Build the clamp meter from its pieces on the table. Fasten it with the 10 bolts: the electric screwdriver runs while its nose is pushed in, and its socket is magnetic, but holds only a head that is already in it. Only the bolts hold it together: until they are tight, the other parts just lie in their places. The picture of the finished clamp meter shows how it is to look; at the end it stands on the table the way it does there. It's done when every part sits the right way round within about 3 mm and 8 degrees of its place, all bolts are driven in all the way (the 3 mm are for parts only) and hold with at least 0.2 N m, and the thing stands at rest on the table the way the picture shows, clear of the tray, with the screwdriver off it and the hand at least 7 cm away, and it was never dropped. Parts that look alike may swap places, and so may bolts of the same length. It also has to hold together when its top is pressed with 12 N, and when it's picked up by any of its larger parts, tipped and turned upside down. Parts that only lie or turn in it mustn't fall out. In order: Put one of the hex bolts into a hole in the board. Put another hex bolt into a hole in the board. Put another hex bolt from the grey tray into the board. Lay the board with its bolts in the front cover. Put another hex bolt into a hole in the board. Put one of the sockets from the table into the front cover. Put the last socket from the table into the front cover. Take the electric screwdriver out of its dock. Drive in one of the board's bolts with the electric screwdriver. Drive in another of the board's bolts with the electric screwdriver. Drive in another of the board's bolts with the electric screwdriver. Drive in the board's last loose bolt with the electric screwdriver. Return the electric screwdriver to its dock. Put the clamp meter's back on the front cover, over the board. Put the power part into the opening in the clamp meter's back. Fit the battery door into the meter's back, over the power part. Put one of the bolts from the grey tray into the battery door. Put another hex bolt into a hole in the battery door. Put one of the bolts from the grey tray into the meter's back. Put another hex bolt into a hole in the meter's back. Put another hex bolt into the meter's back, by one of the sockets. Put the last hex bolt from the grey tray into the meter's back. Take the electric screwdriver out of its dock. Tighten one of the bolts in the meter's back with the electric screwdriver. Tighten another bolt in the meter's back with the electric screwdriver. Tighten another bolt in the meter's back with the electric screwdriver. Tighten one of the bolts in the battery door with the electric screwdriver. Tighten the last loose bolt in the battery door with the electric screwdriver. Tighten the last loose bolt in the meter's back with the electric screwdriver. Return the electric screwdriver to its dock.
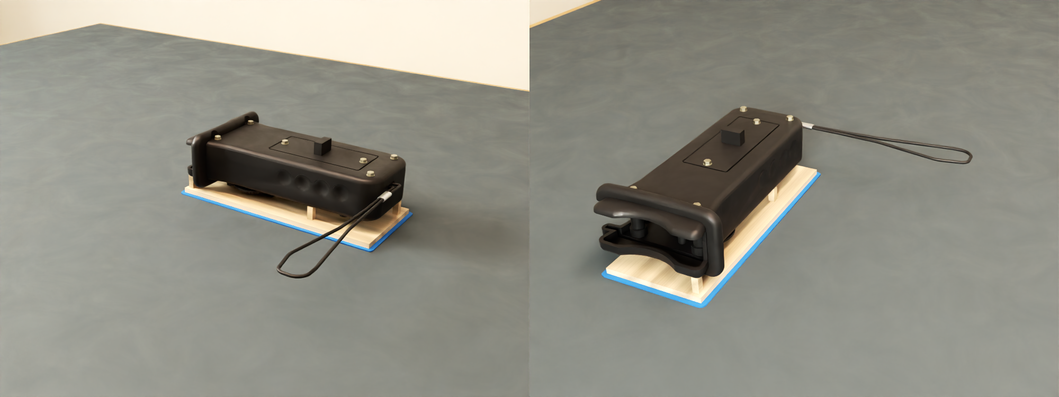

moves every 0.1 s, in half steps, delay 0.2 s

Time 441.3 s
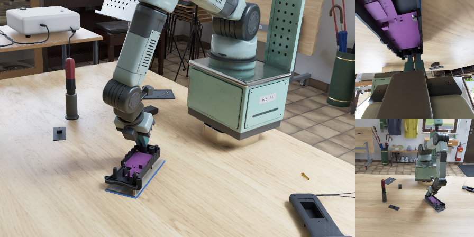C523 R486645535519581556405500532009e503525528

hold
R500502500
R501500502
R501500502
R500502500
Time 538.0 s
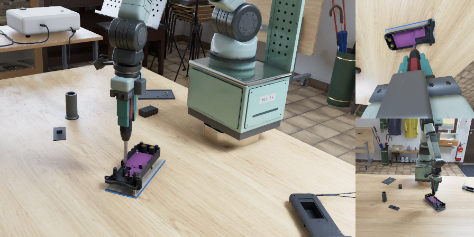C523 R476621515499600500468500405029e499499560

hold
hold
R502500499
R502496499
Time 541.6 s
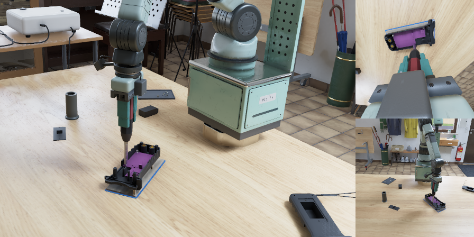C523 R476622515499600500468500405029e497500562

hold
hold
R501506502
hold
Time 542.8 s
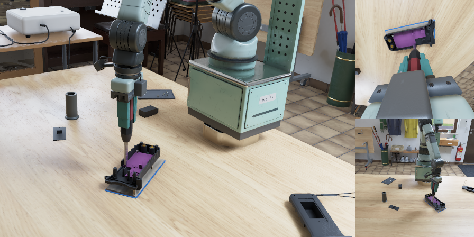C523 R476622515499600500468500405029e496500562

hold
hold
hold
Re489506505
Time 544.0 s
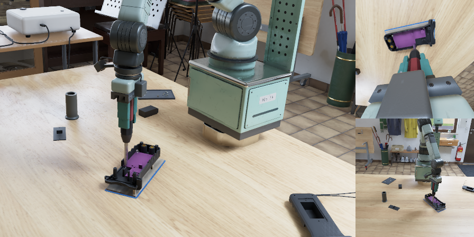C523 R476622515499600500468500405029e495500563

hold
hold
R500506500
hold
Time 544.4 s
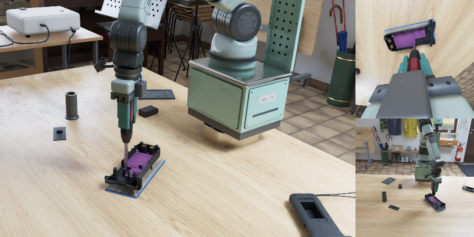C523 R476623515499600500469500405029e495500563

hold
hold
R500506500
hold
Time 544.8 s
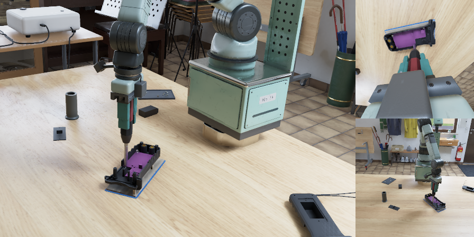C523 R476623515499600500468500405029e495501562

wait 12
R500504500
R500494500
R500484500500500500500
R500486500
hold
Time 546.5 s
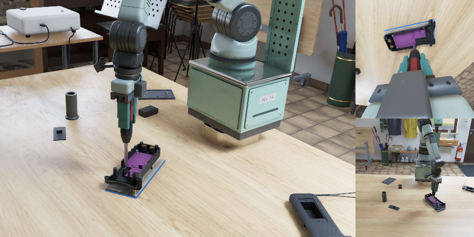C523 R476622515499600500468500405029e495500563

hold
hold
hold
hold
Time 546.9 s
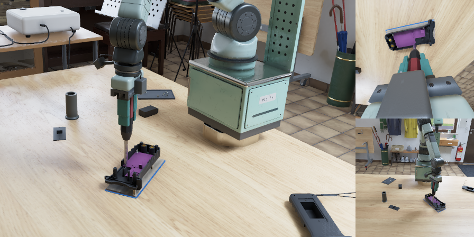C523 R476621515499600500468500405029e496499564

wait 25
R500496500
R500488500
R500480500
R501476506
R505474515
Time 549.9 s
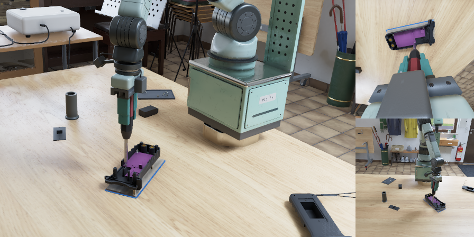C523 R476619515499600500468500405029e497498564

R514478533
R521482552
R526490563
R529494564
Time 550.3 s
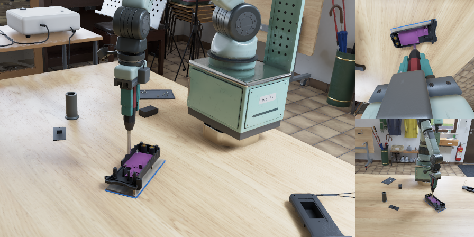C523 R480614524499600500468500405029e500493570

R523498551
R514498533
R505498515
hold
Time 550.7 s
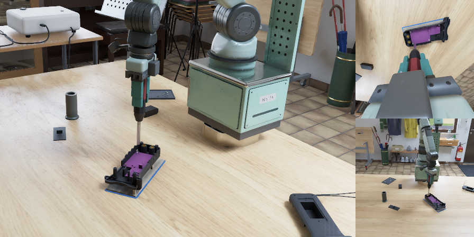C523 R484614533499600500468500405029e505489575

hold
hold
hold
R500498500
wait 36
R498502501
R495514503
R490530503
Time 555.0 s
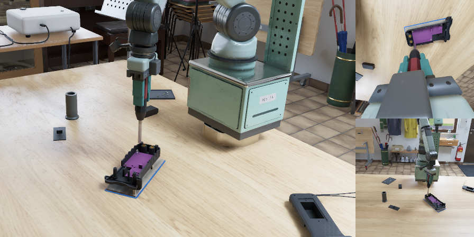C523 R484614534499600500468500405029e505489576

R492530502
R496516502
hold
hold
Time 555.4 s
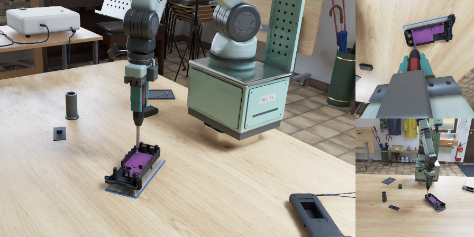C523 R482619534499600500468500405029e501492573

R500498500
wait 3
R500500500
hold
R503500501
R503500501
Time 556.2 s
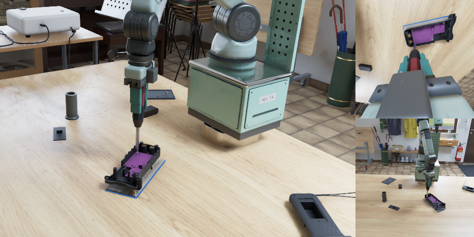C523 R482620534499600500468500405029e501492573

R500500500
R498500496
R501500497
R503498501
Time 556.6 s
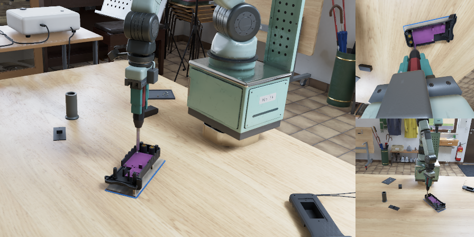C523 R482620534499600500468500405029e501492573

hold
R498498501
hold
hold
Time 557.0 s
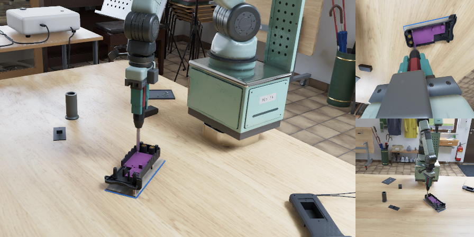C523 R483620534499600500468500405029e501492573

hold
hold
hold
hold
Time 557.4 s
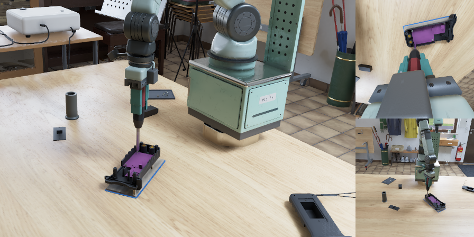C523 R482620534499600500468500405029e501492573

hold
R500500500
R500504500
R500504500
R500504500
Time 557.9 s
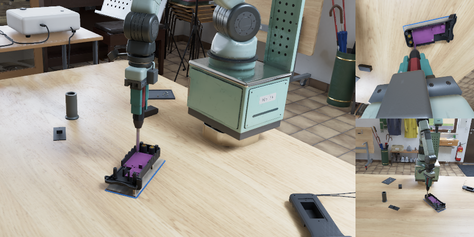C523 R482621534499600500468500405029e500492572

hold
R500504500
hold
R500504500
R498506501
hold
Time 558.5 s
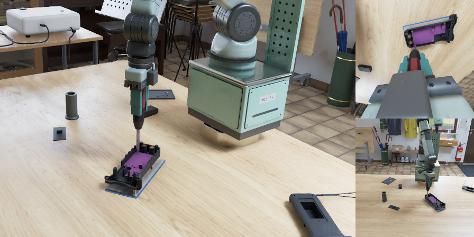C523 R482621534499600500468500405029e500493572

hold
R500504500
hold
hold
